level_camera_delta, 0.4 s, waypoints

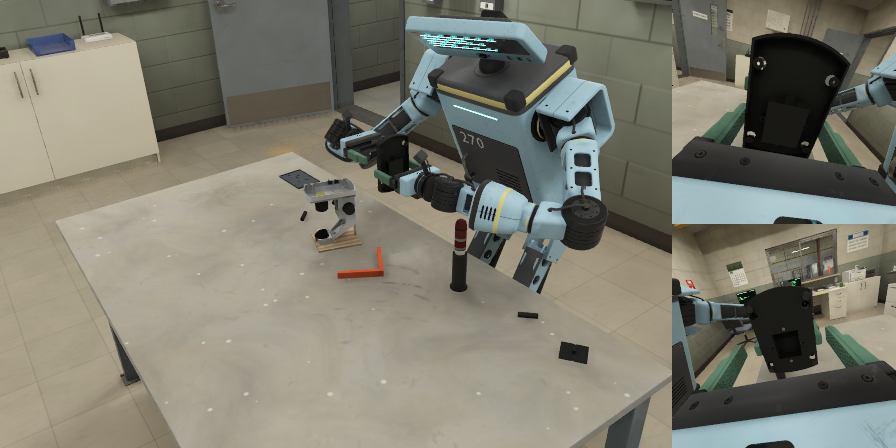R 84 641 1559, 55 0 -84, -84 0 -55, 110. L 114 666 1513, -54 0 84, 84 0 54, 95. Base. Camera 983, -3 48 88, 100 6 0

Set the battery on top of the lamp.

R523500464499500499500 L500500500500500500490 B500500500
